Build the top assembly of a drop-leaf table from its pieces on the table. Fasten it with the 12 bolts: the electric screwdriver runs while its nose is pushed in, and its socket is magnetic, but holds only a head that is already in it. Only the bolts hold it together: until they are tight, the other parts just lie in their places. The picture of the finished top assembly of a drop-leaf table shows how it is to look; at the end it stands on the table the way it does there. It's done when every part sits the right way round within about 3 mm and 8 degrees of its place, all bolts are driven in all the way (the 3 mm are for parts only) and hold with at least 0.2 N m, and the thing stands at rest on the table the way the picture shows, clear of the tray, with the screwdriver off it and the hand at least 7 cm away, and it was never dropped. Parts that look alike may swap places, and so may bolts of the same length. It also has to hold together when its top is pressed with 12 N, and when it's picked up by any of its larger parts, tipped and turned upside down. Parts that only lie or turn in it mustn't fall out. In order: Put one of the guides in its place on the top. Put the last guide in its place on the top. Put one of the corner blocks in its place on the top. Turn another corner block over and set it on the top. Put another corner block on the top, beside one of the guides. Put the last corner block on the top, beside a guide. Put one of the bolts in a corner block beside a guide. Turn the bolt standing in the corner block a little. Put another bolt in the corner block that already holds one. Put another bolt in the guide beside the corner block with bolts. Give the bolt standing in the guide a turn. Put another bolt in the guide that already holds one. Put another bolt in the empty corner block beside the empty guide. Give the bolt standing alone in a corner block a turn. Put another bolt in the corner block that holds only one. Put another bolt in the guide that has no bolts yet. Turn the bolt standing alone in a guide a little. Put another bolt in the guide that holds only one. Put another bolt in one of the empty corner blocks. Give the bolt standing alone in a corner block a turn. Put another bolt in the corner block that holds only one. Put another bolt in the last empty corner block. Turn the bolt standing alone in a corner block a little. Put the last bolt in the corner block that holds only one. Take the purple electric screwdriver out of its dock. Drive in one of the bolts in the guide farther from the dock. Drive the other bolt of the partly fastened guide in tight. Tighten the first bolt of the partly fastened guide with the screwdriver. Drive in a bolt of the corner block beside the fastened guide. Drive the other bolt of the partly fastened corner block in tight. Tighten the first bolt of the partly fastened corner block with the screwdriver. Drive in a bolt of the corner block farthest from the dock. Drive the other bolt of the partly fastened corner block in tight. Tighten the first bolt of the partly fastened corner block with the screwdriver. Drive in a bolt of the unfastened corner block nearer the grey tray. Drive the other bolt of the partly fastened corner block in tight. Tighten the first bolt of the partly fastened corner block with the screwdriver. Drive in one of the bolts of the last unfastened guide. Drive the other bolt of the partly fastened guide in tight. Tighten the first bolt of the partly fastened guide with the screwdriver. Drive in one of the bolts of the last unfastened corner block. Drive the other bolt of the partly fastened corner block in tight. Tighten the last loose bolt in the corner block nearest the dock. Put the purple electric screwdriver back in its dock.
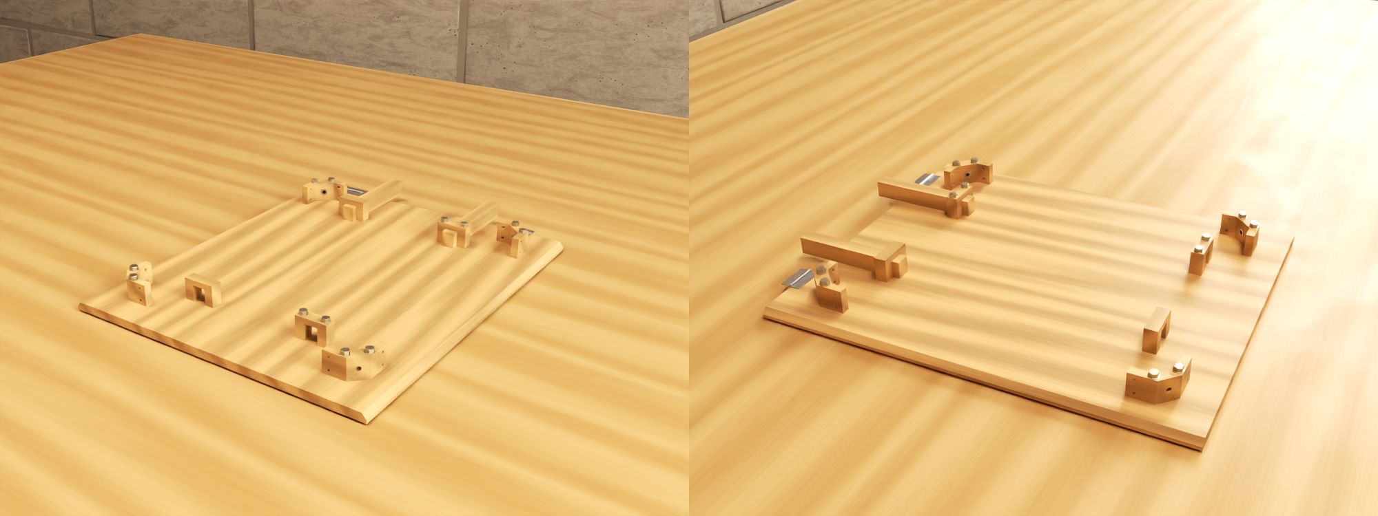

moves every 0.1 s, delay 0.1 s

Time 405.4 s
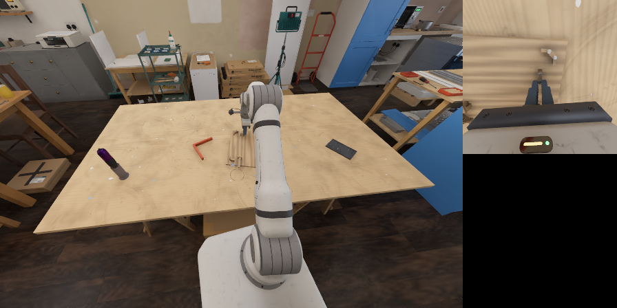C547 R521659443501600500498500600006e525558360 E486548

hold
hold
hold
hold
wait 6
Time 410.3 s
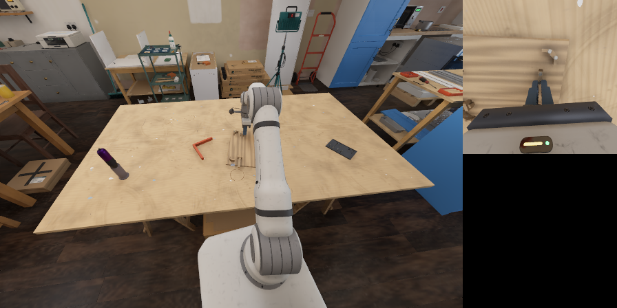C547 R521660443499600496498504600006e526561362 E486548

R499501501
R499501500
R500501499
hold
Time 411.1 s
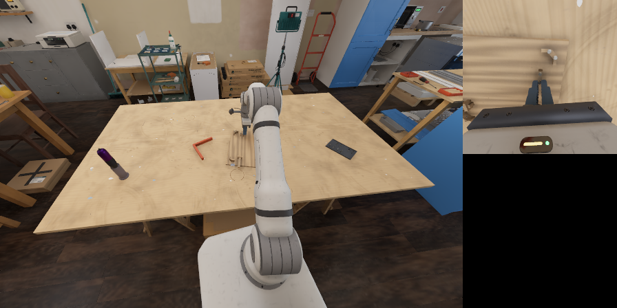C547 R521660443499600496498504600006e525560362 E486548

hold
hold
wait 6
R500500500
R500500500500500500514
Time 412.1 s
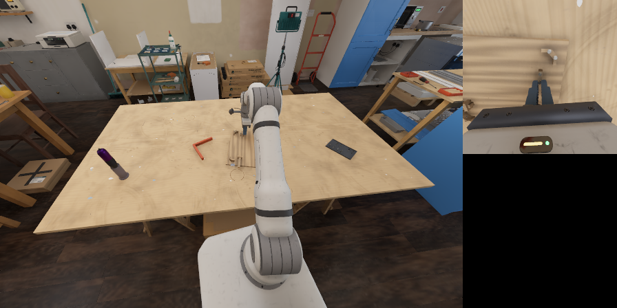C547 R521660443499600496498504600006e525560362 E486548

R500500500500500500505
hold
R500500500
hold
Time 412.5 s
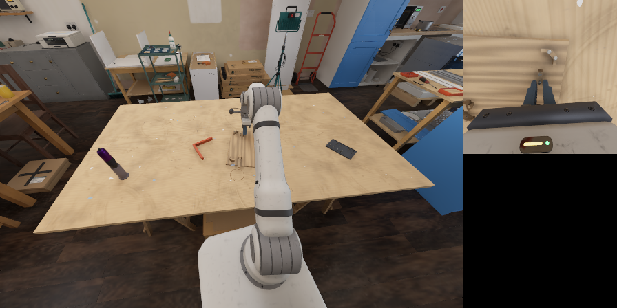C547 R521660443499600496498504600011e525561362 E486548

hold
hold
hold
hold
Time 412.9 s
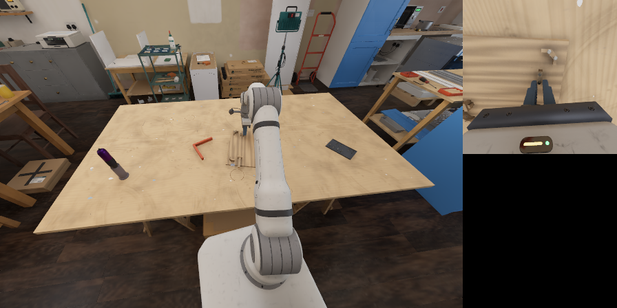C547 R521660443499600496498504600011e525561362 E486548

hold
hold
hold
hold
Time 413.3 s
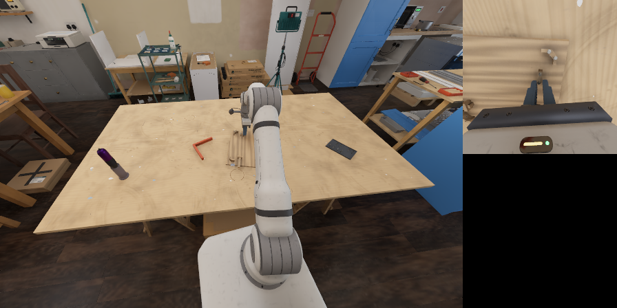C547 R521660443499600496498504600011e525561362 E486548

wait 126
R500498500
R500490499
R499479499500498500500
R495470495500493500500
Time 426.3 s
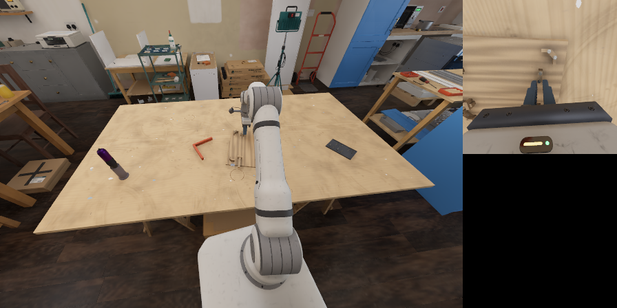C547 R521657443499600496498504600011e525560361 E486548

R491466491501486500500
R486467485501478501500
R482469482501473501500
R479471481500470501500
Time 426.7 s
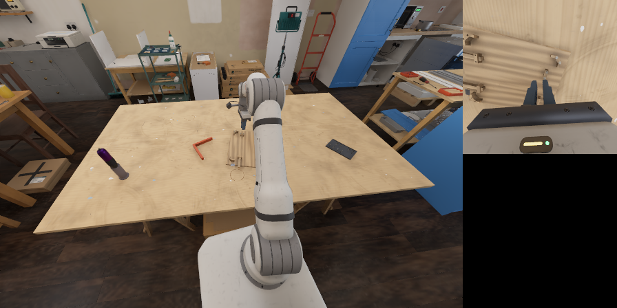C547 R518646440500600497480503598011e524552356 E486548

R478471481500469501500
R479471480500469501500
R479471480501469501500
R480471480501469501500
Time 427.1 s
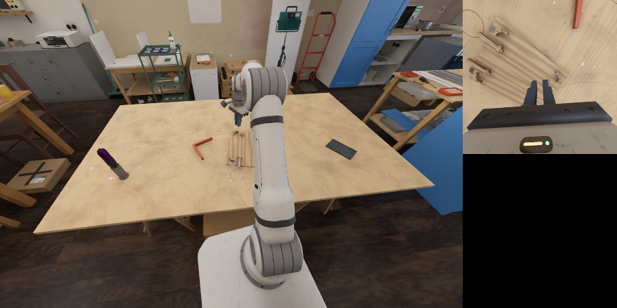C547 R509634431500600498441501580011e520542347 E486548

R480471481500469501500
R480471481500469500500
R480471481501469500500
R480470480501469501500
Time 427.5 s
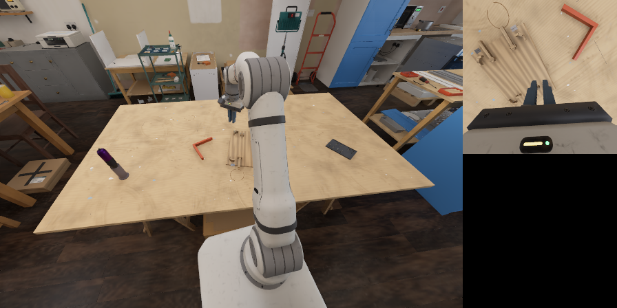C547 R500621422500600500409500542011e517535338 E486548

R480471480500469501500
R480472481500470500500
R480474482500472500500
R483477484500476500500
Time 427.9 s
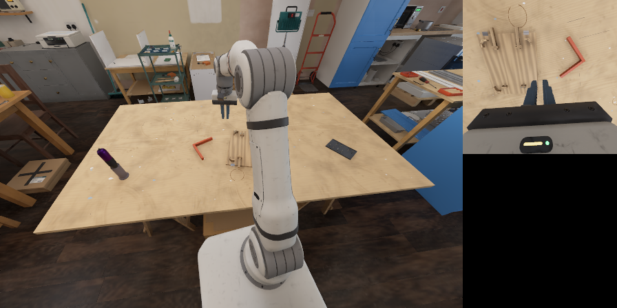C547 R492609414499600501400499500011e515528329 E486548

R486481487500480500500
R490487491500485500500
R494491494500490500500
hold
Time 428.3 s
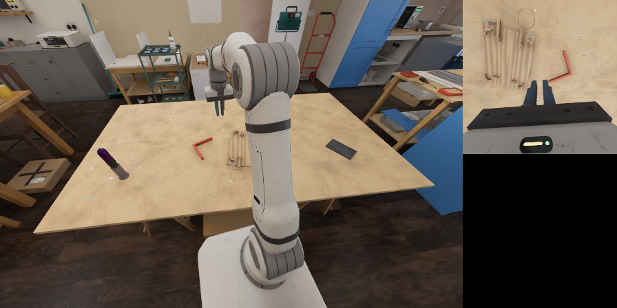C547 R487602410499600501403499474011e514525323 E486548

hold
R500500500
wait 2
B499500502
R497500499500499500500 B498500507
R492499497 B496500515
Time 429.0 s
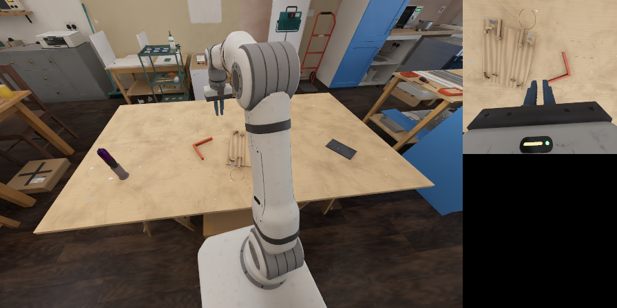C547 R487602409499600501404499472011e514525323 E486548

R485500495500497500500 B494500526
R479499492500496500500 B492500536
R476500491500495500500 B491501545
R475500491500495500500 B489501555
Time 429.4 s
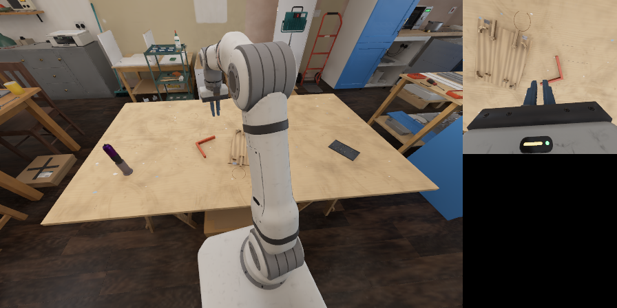C547 R482602408499600501405499469011e512525322 E486548

R475500490500495500500 B487501565
R475500489500496500500 B485502573
R475500489500496501500 B483503584
R474499488500495501500 B482503594
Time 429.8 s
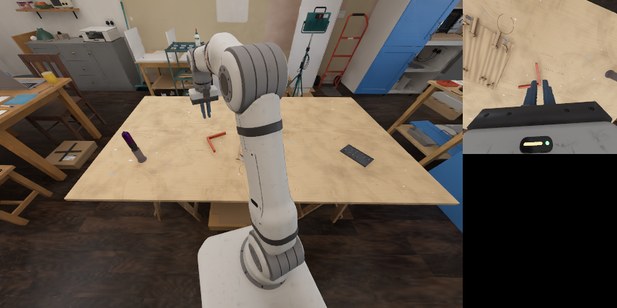C547 R471602404499600500407500462011e508525321 E486548

R473500487500495500500 B482504605
R473500487500495500500 B481504615
R475500487500495500500 B479505621
R479499488500496500500 B478506626
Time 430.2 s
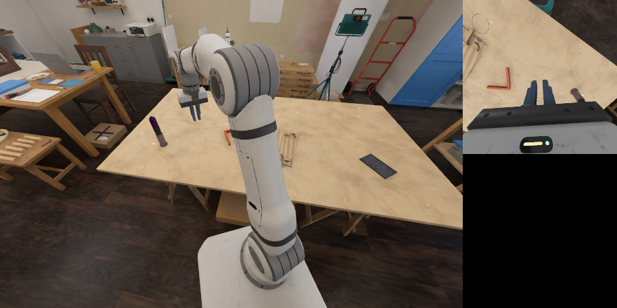C547 R461602399499600500410499456011e505526319 E486548

R482499489500497500500 B479507633
R480501490500496501500 B479507643
R481500489500496501500 B479507650
R484499488501497500500 B481510650
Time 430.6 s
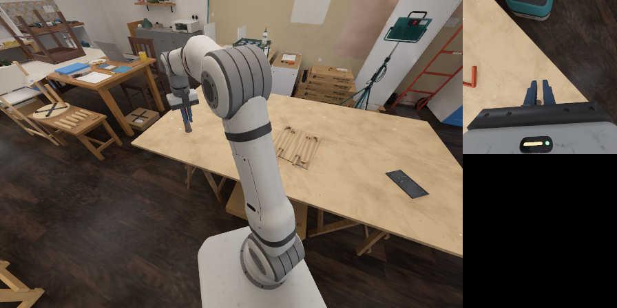C547 R453602394499600500413499451011e502526318 E486548

R488501494500498500500 B482510650
R494500496 B481508653
R499497497 B483511648
R499502503 B482511643
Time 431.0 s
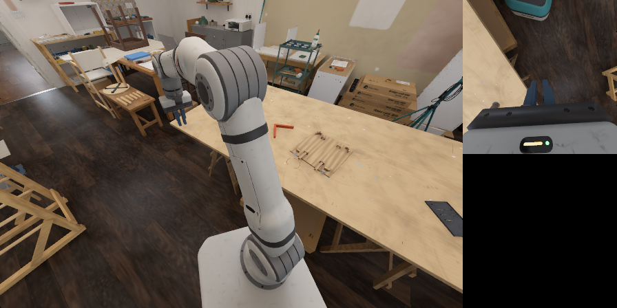C547 R447601391498600500414499448011e499526318 E486548

R506502505500501500500 B480508641
R512495502 B482512634
R508501508500503500500 B483516625
R511504511499504499500 B480511616
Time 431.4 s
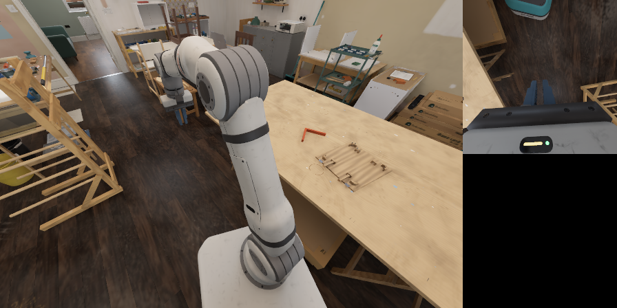C547 R448601392498600501414499449011e499526318 E485548

R522495507501504500500 B481513613
R513500509500503500500 B482517605
R509504509500503500500 B481514602
R515497504 B484516596
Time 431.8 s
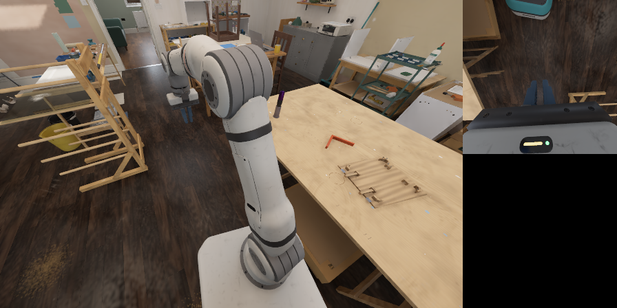C547 R454602395499600501412500453011e502526317 E486548

R512500507500503500500 B486519586
R511503510499503499500 B487518577
R522499509500504500500 B488519567
R523499510500505500500 B491521552
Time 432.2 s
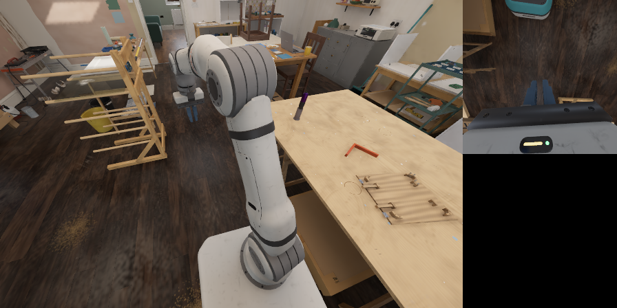C547 R459602398499600500410499457011e504526318 E486548

R525503514500506500500 B493522539
R529499512500506500500 B496522531
R527499511500506500500 B495523515
R531501514500506500500 B488523499
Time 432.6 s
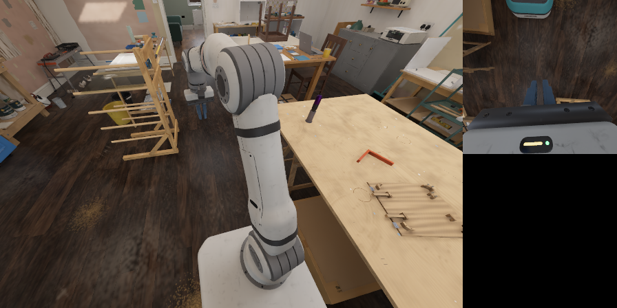C547 R469601403499600501407499464011e508525321 E486548

R537499512500507500500 B478523486
R536498510500507500500 B469521478
R531500509500506500500 B460520468
R531499508501505500500 B454519455
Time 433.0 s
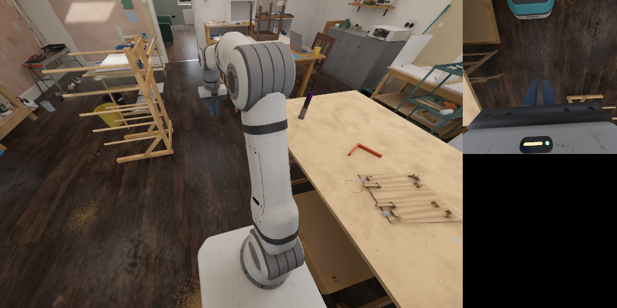C547 R483602408499600500404499473011e513525323 E486548

R534499508501505499500 B447519444
R534499507500505499500 B442517435
R532500507500505500500 B438516427
R528500505500505500500 B436514422
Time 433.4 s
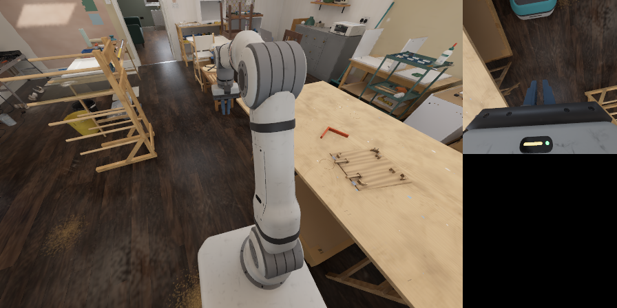C547 R495602411499600501402499479011e519525321 E486548

R524500504500504500500 B436513419
R517499503 B438511420
R510500502 B441509421
R503500501 B446509425
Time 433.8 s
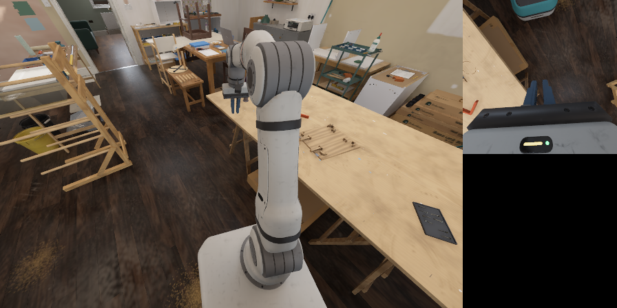C547 R506602414499600501401499485011e521525325 E486548

R495500499 B453508433
R486501499500498500500 B461506444
R477501497500496500500 B469507458
R467500493501494499500 B478506472
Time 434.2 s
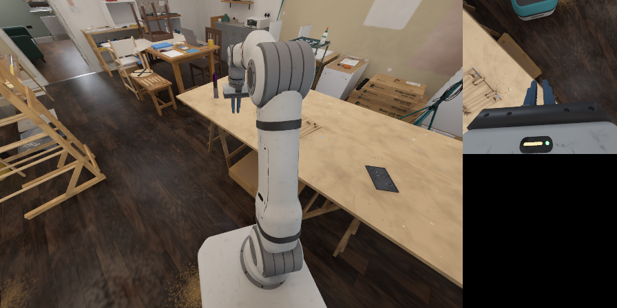C547 R505602414499600501401499484011e520525324 E486548

R465500493500493499500 B488506485
R464501493500494500500 B495506495
R472500494500495500500 B501506491
R490500497500498500500 B506506480
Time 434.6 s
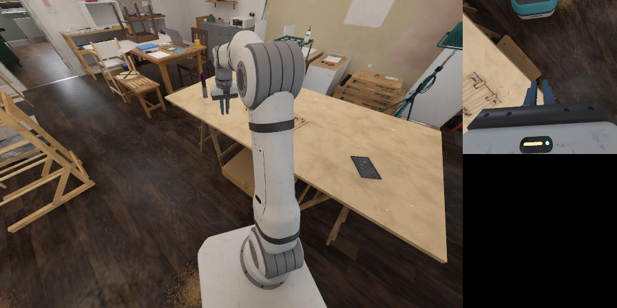C547 R493601411499600501403500477011e515525323 E486548

R509500503500502501500 B510506465
R525501507500505501500 B514505448
R536500509500507500500 B518504431
R541500510499508500500 B521503414
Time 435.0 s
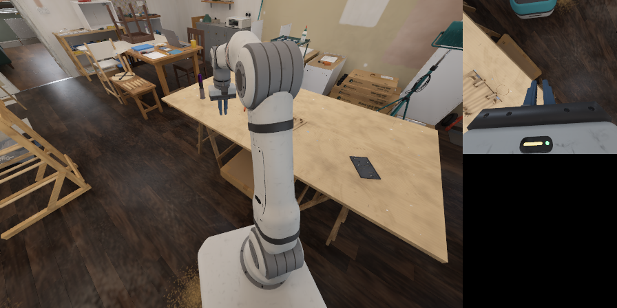C547 R493602411499600501403499477011e516525323 E486548

R542500509499508500500 B525501400
R542500507500507500500 B528499387
R539500506500507500500 B531496377
R533501504500506500500 B533494370
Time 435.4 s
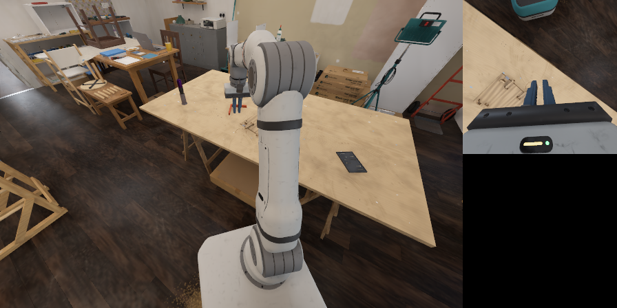C547 R507601414499600501401499486011e523525327 E486548

R527499502500504500500 B535491369
R519501502500502500500 B537487373
R509500501 B537485376
R500498498501499499500 B539480389
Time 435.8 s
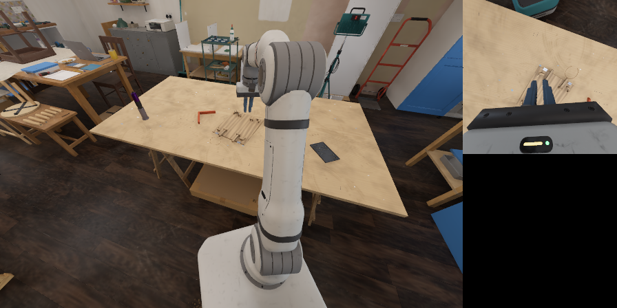C547 R520602416499600501400499494011e527525326 E486548

R490501501500496500500 B538478403
R482502499500495500500 B532479409
R479497495501495500500 B530475422
R479501499500495500500 B527471437
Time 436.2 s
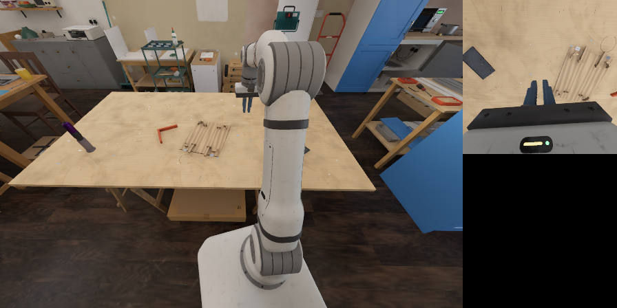C547 R518601416499600501401499490011e525525325 E486548

R480501498500495500500 B522471439
R483498496500495500500 B520468451
R484500498500495500500 B515465462
R482500497500495500500 B510464471
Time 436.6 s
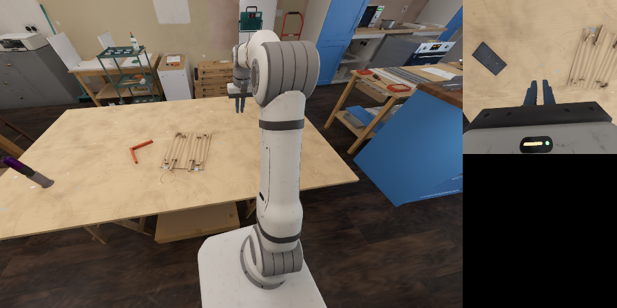C547 R510602415499600501401499483011e522525325 E486548

R479499494500495500500 B505462484
R476499494500495500500 B501461498
R475500494500495500500
R480499494500496500500
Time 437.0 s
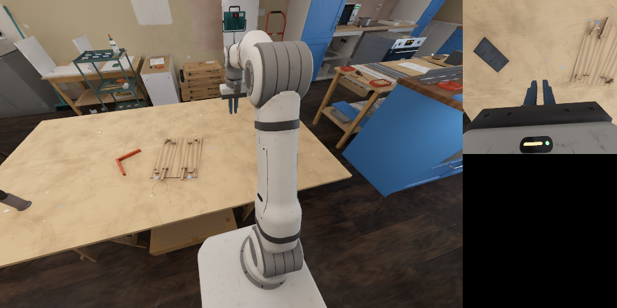C547 R502602413499600501403499476011e519525324 E486548

R490499497500497500500
R498500499
R501500500
hold
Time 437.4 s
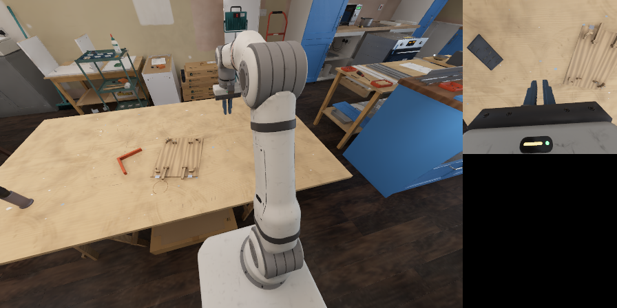C547 R496602412499600501404500472011e517525324 E486548

hold
R501500500500501500500
hold
hold
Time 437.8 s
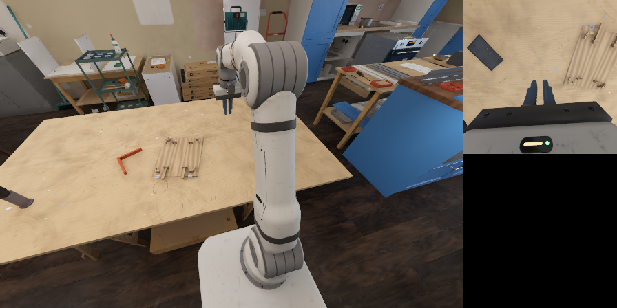C547 R497602412499600501404499472011e517525324 E486548

B500500500
E514500
E541500
E572500
E590500
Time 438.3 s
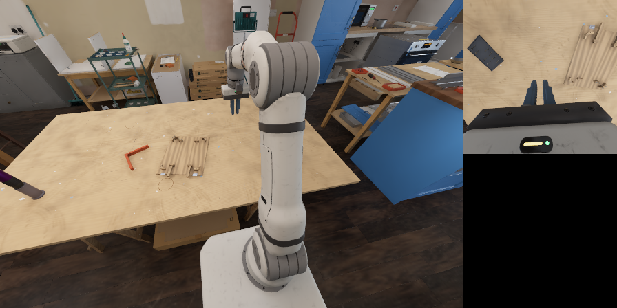C547 R511602412499600501402499480011e525525322 E490548

E587500
E561500
hold
hold
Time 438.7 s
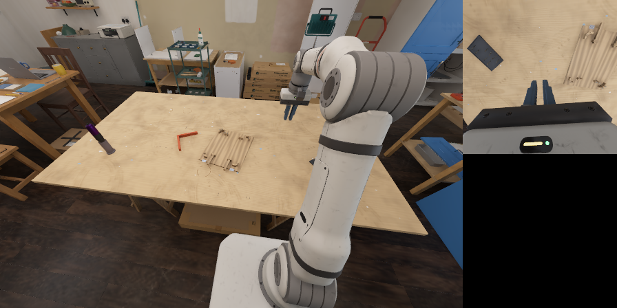C547 R568602399500600501401499513011e552525310 E509548

hold
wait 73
R500500500500500500504
R502501499500497501500
R505502498499494502500
